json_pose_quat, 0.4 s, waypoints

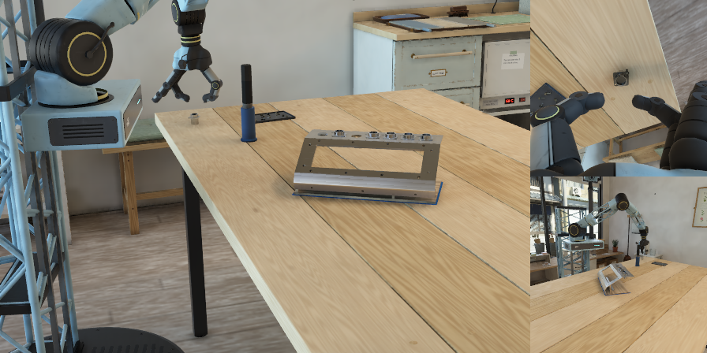R 283 703 71, 3 7 -100, -94 34 0, 42, tips 0 -34 158, 30 123 159, 0 32 160, -30 125 157. Camera 408 -1680 579, 3 95 -31, 100 -4 -3
{"arm": {"position": [0.283, 0.703, 0.071], "rotation": [0.031, -0.574, 0.818, 0.021], "gripper": 0.042, "thumb": [0.000, -0.034, 0.158], "index": [0.030, 0.123, 0.159], "middle": [0.000, 0.032, 0.160], "ring": [-0.030, 0.125, 0.157]}}

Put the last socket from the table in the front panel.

{"arm": {"position": [0.282, 0.709, 0.066], "rotation": [-0.001, -0.627, 0.779, -0.001], "thumb": [0.000, -0.035, 0.157], "index": [0.030, 0.126, 0.157], "ring": [-0.030, 0.124, 0.158]}}
